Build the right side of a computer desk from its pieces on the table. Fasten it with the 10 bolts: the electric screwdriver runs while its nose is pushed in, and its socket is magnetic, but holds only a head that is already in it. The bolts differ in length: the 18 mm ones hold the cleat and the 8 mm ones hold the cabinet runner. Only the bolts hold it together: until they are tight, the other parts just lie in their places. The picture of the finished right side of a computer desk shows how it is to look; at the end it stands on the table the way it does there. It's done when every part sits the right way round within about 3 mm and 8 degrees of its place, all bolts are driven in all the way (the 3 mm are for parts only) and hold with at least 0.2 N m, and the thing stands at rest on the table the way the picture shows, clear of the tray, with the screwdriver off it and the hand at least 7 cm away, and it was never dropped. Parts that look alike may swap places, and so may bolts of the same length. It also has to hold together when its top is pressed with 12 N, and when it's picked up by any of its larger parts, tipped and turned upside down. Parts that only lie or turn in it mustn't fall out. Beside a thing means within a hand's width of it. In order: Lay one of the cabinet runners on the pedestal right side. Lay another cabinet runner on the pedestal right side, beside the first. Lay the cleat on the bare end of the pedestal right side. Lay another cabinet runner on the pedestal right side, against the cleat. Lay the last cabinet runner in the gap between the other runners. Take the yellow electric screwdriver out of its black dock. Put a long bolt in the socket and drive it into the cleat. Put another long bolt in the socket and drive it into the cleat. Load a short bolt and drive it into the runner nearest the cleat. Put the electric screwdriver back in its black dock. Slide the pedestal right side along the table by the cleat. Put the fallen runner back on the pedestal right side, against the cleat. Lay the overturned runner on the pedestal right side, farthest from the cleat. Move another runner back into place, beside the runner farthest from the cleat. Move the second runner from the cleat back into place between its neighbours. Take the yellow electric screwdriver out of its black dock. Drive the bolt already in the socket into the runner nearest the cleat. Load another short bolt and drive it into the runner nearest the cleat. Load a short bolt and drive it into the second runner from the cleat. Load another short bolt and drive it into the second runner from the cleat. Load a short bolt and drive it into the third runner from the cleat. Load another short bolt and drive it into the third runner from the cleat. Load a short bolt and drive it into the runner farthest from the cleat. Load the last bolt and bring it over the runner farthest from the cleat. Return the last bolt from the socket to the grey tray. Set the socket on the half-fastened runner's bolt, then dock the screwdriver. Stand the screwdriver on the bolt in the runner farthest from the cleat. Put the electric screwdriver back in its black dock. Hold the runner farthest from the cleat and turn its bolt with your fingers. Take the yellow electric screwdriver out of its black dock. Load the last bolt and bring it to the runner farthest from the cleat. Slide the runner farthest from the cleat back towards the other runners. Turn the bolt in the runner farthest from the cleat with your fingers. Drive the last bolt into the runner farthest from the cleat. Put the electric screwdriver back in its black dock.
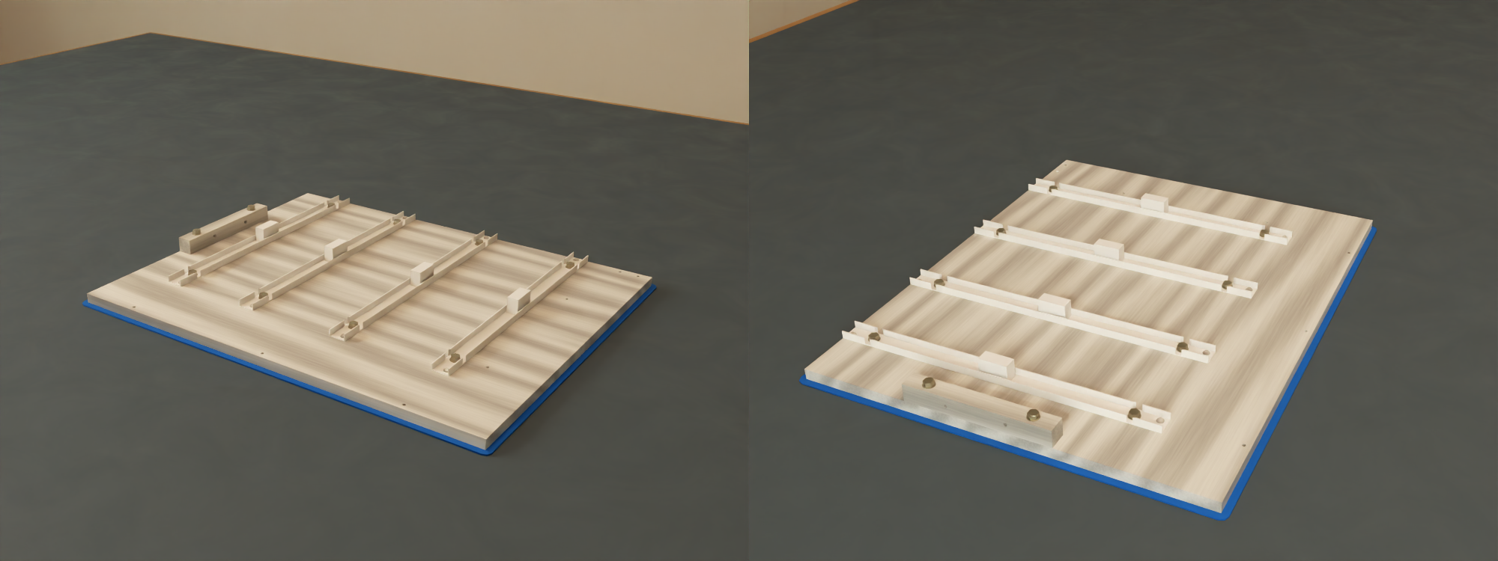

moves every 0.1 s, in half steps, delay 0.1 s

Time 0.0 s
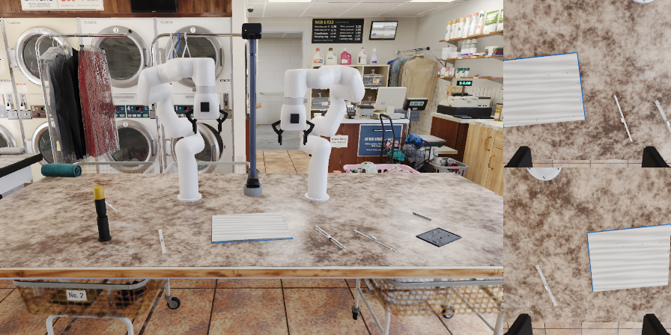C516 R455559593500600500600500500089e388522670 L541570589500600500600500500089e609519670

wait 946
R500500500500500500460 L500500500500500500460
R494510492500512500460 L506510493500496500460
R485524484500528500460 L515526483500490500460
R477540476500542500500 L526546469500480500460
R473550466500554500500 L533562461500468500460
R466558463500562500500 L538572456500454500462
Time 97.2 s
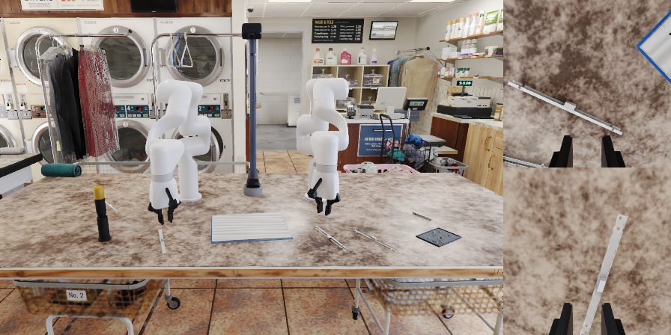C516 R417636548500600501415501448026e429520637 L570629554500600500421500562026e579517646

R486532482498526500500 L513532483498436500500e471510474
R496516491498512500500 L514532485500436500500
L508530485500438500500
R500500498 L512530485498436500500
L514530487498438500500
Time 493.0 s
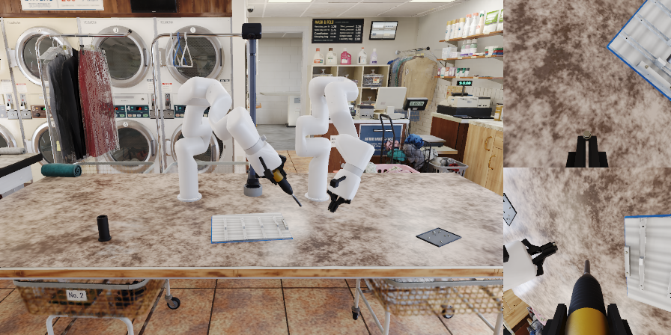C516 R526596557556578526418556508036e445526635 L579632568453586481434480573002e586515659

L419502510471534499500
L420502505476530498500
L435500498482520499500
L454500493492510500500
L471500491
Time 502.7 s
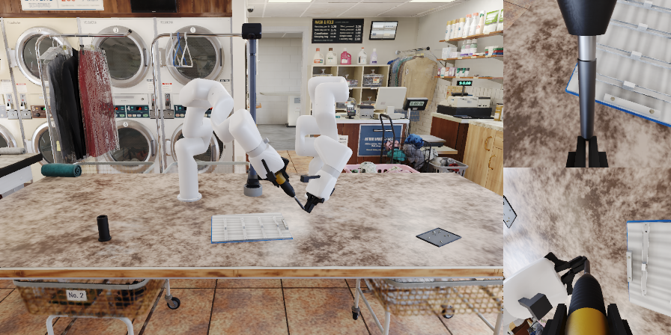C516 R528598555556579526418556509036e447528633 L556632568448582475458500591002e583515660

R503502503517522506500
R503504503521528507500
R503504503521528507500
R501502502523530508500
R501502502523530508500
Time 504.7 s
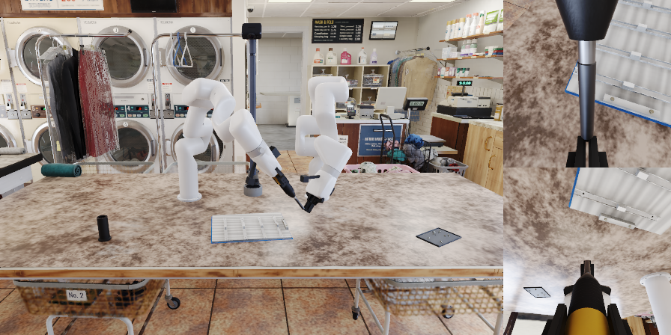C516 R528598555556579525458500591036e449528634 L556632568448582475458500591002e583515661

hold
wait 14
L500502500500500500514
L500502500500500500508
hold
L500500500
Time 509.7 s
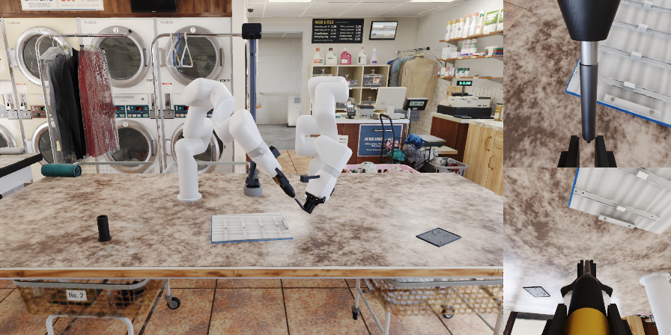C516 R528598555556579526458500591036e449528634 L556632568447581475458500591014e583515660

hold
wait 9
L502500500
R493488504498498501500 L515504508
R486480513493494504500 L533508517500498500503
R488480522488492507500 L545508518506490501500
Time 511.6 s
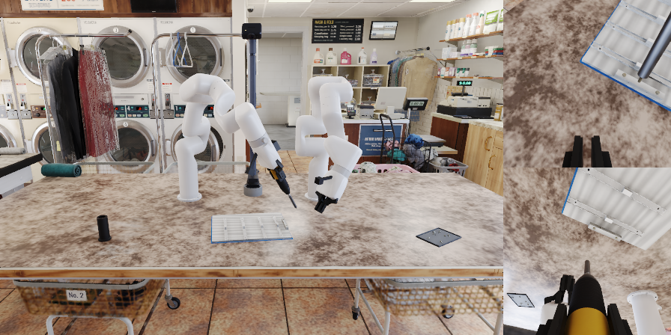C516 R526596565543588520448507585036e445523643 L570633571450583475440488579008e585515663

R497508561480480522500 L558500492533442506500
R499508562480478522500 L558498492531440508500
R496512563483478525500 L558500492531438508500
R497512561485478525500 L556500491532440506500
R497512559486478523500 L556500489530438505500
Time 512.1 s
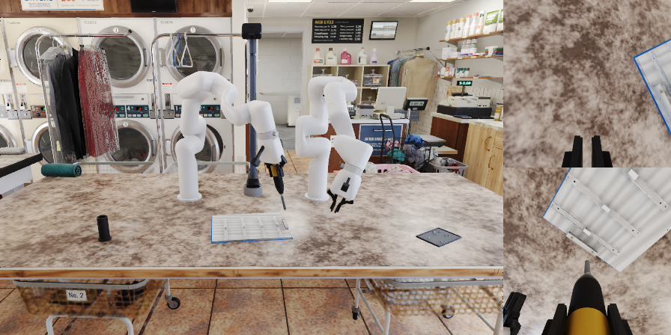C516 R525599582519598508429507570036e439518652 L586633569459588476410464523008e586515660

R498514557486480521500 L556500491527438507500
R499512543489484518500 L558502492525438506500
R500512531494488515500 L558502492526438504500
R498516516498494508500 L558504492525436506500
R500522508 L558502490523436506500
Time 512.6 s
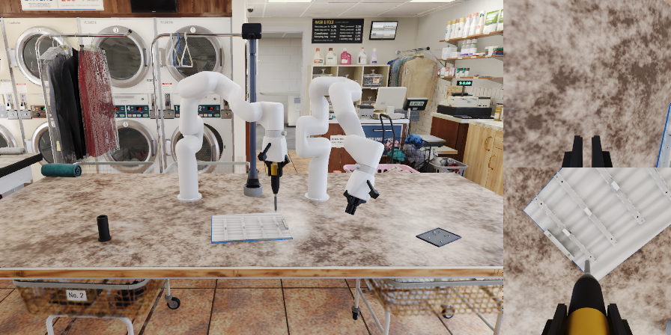C516 R524603593502600500419501559036e438518654 L600634567466591477415460466008e587515657

R500516502 L558504492523436506500
R500504502500498502500 L556502491519436505500
L558504492519434505500
R502498500500500500500 L556504491519436505500
L556504491517434504500
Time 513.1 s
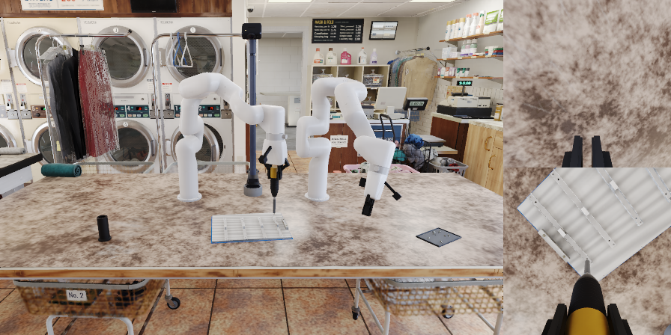C516 R524606594500600500418500557036e439518654 L616635564475594478454468417008e589516651

L555506493516434504500
L556506491516434504500
L556508491514434503500
L556508491511432505500
L556508491511432505500
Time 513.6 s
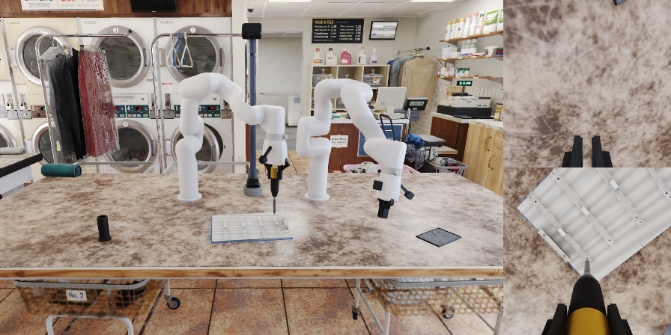C516 R524606594500600500418500557036e439518654 L631636562484597480514482403008e593518645

L558508490509432504500
L558508492510434502500
L557508494508434502500
L556508491505432503500
L556510491505432503500
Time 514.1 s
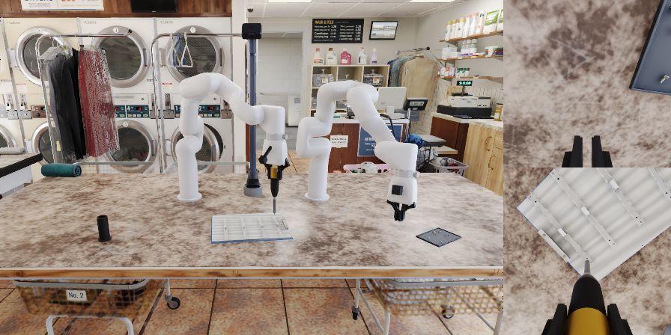C516 R524606594500600500418500557036e439518654 L647638560493598481570491429008e596520638

L556510489503434503500
L549510492501442502500
L543508494501448502500
L546506491500444500500
L551510492500438502500
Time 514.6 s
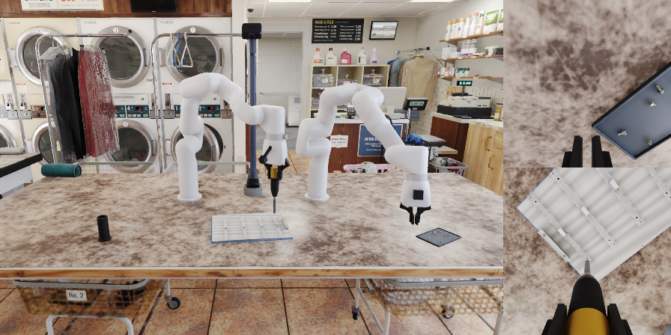C516 R524606594500600500418500557036e439518654 L661641557500598482598496479008e598525629

L556514491498434501500
L556514491496434501500
L552516490496434501500
L553512493496436501500
L541508492496448501500
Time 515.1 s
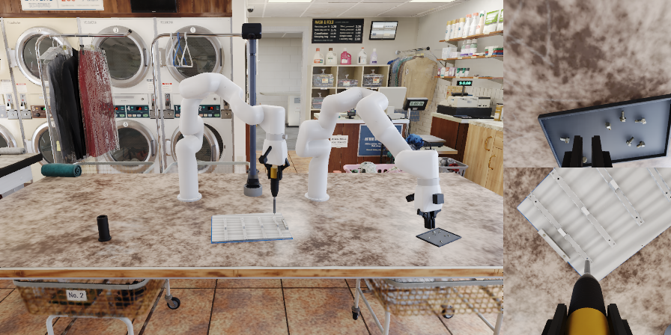C516 R524606594500600500418500557036e439518654 L676645555510598483592498540008e599531620

L530508495498464501500
L517504498500480500500
hold
hold
hold
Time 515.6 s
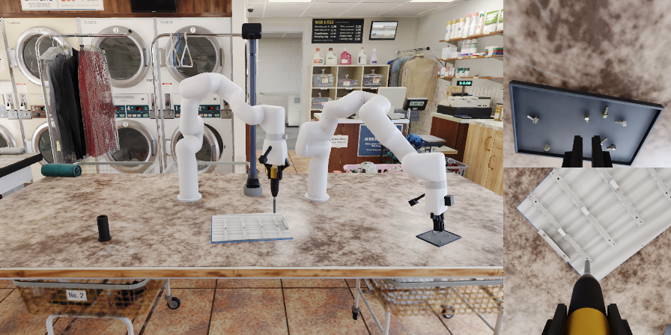C516 R524606594500600500418500557036e439518654 L683646554514598485576500565008e600535615

hold
L500500500
hold
hold
hold
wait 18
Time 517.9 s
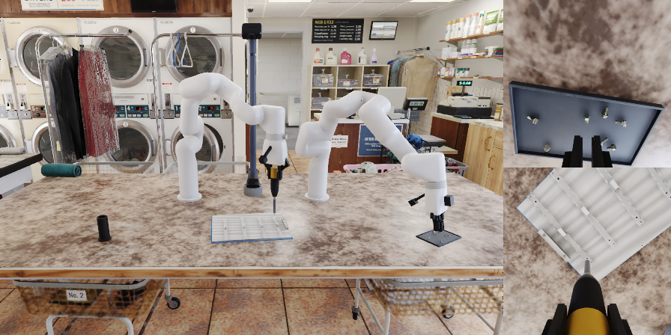C516 R524606594500600500418500557036e439518654 L682646554514598485576499565008e600535615

hold
hold
hold
hold
hold
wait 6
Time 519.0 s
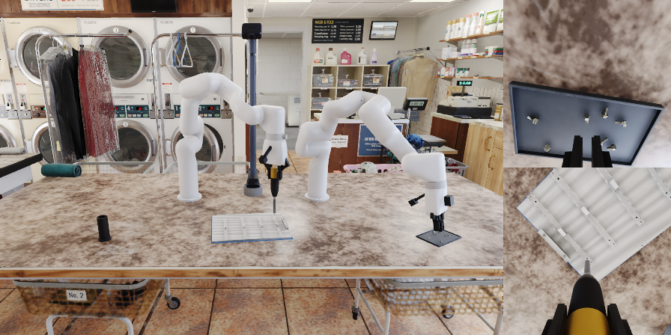C516 R524606594500600500418500557036e439518654 L682646554514598485576499565008e600535615

hold
hold
hold
hold
hold
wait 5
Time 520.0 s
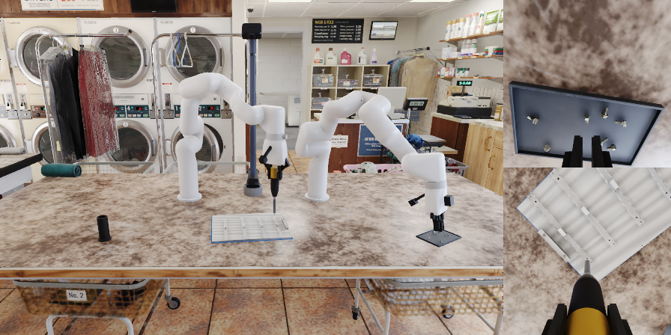C516 R524606594500600500418500557036e439518654 L682646554514598485576499565008e600535615

hold
hold
hold
hold
hold
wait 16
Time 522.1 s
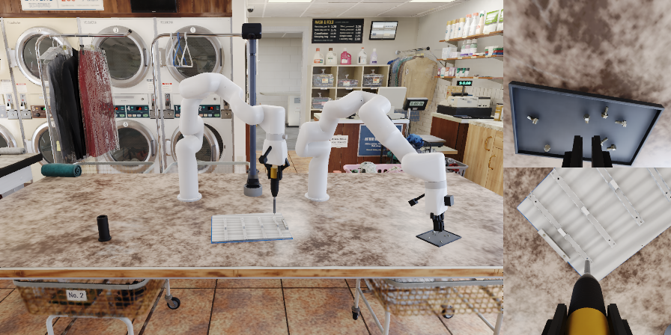C516 R524606594500600500418500557036e439518654 L682646554514598485576499565008e600535615

hold
hold
hold
hold
hold
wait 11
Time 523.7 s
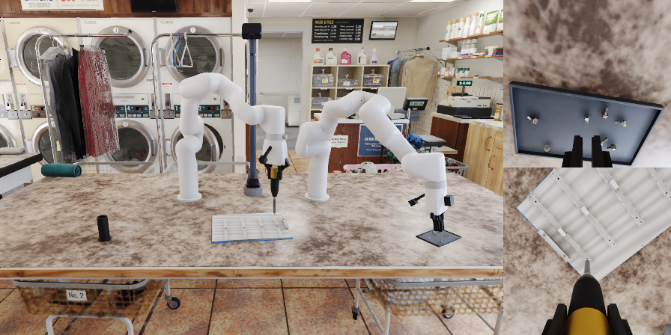C516 R524606594500600500418500557036e439518654 L682646554514598485576499565008e600535615

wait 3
R499502498
R499506498
R499510498
R500508500
R500508500
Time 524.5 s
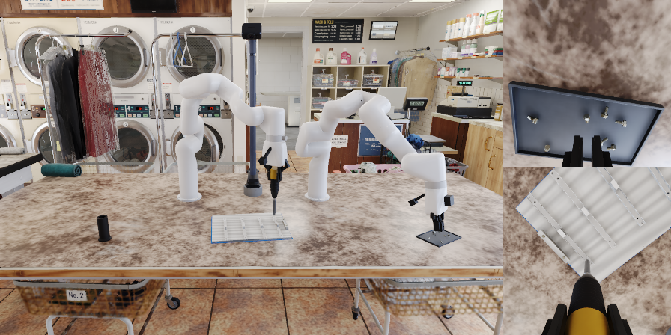C516 R524608594501600500418500557036e440518654 L682646554514598485576499565008e600535615

R500506500
R500506500
R500504500
R500504500
hold
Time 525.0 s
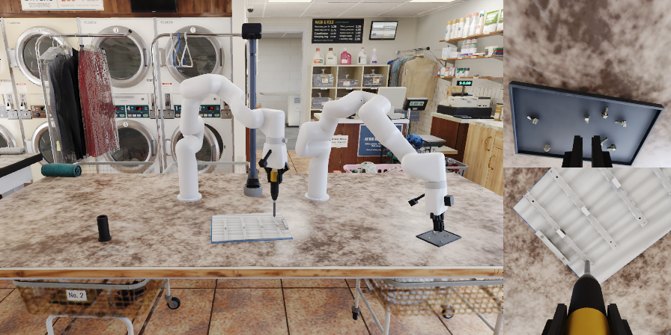C516 R524610594500600500418500557036e441519654 L682646554514598485576499565008e600535615

hold
hold
hold
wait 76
R500500500
R500502502
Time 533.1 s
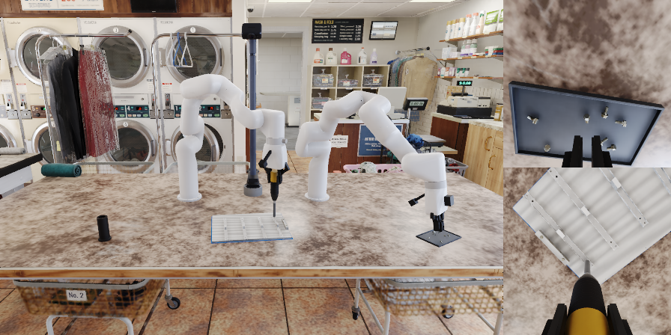C516 R524610594500600500418500557036e441519654 L682646554514598485576499565008e600535615

R500502500
hold
hold
R502498500
hold
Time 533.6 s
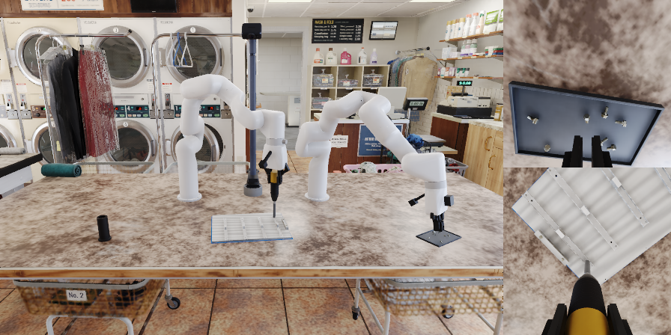C516 R524611594500600500418500557036e441519654 L682646554514598485576499565008e600535615

R501498502
R500498502
R498500501
hold
R498498500
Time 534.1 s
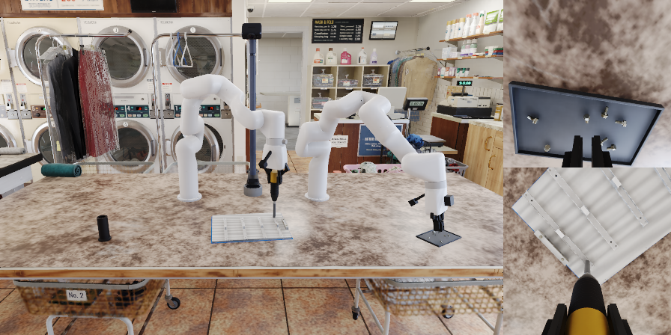C516 R524611594500600500418500557036e441519654 L683646554514598485576499565008e600535615

R500500498
hold
R502500500
hold
hold
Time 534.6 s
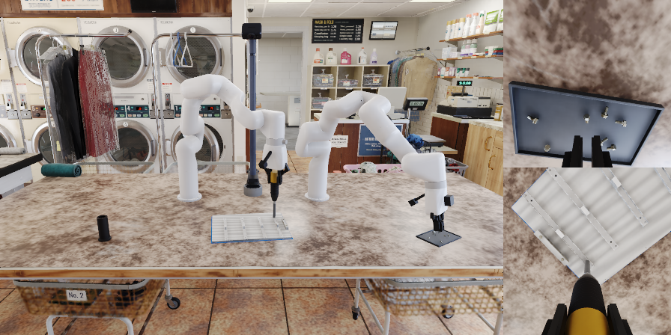C516 R524611594500600500418500558036e441519654 L682646554514598485576499565008e600535615

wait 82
R500502500
R498504500
R498506500
R498508500
R500508500
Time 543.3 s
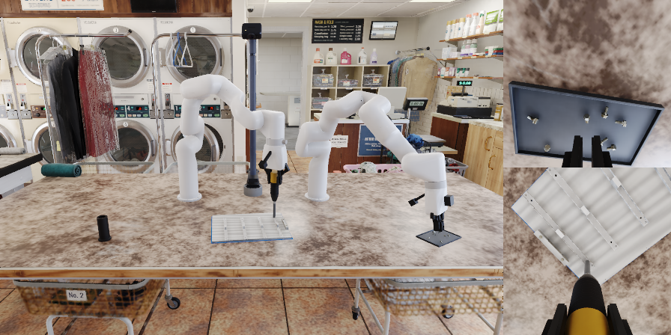C516 R524611594500600500418500557036e441519654 L683646554514598485576499565008e600535615

hold
hold
hold
R498508500
hold
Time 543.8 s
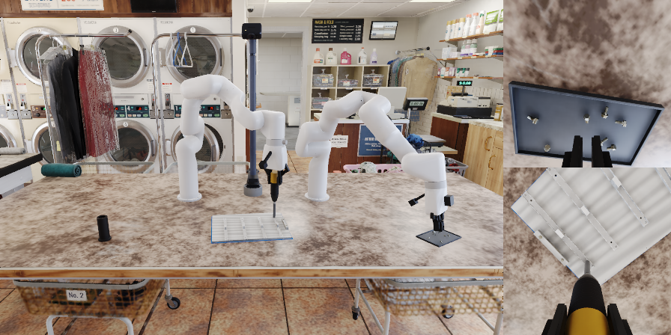C516 R524612594500600500418500557036e441519654 L682646554514598485576499565008e600535615

hold
R500508500
hold
R500508500
hold
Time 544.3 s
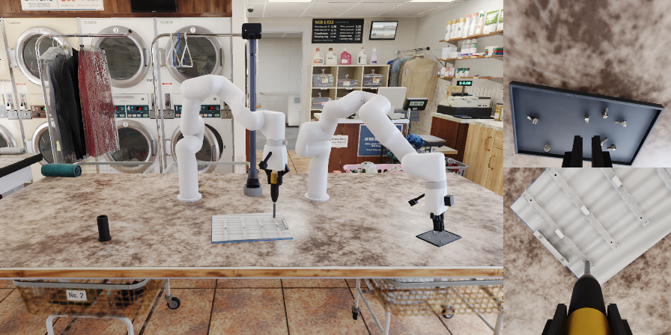C516 R524612594500600500418500557036e441519654 L682646554514598485576499565008e600535615

R498510501
hold
L500510498493498494500
R500508500 L500524498483496485500
L498530501483496485500
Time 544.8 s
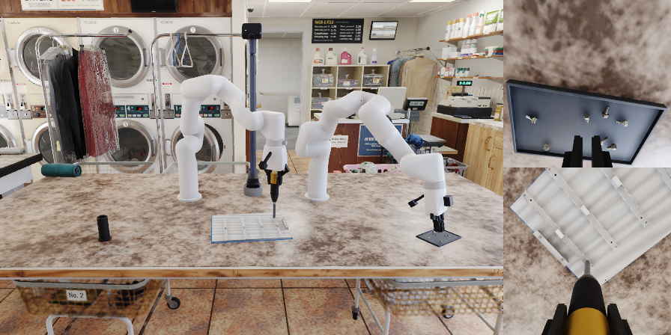C516 R524612594500600500418500557036e441519654 L683647553517597481575500566008e600535615

L501524502488496489500
L502512500
R498510500
R500498500 L502502499
hold
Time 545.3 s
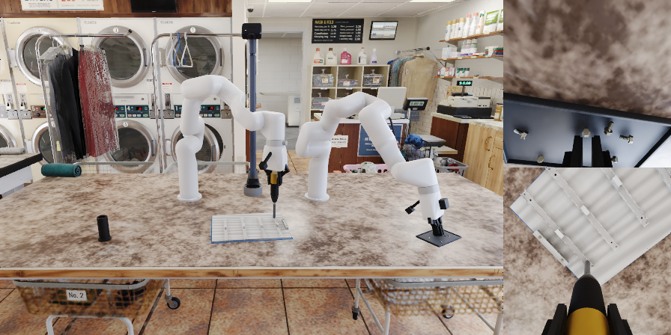C516 R524612594500600500418500557036e441519654 L683651554523594475574500567008e601535615

hold
hold
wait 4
R500498500
R500488500
R500476500
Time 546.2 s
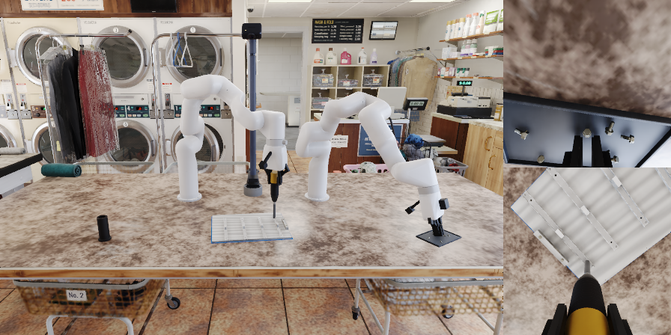C516 R524612594500600500418500557036e441519654 L683651554523594475574499567008e601535615

R502468499
R502472499
R498488500
R500492500
hold
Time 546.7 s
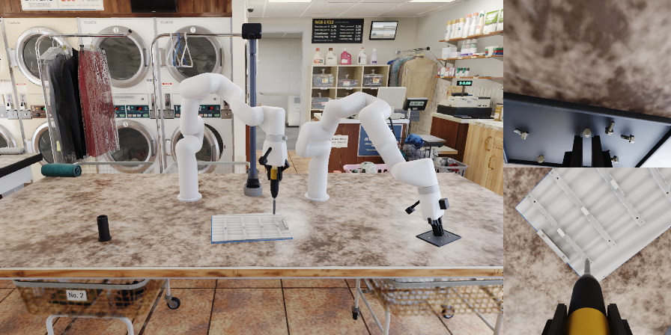C516 R524607594500600500418500557036e440518654 L683651554523594475574499567008e601535615

hold
hold
hold
hold
hold
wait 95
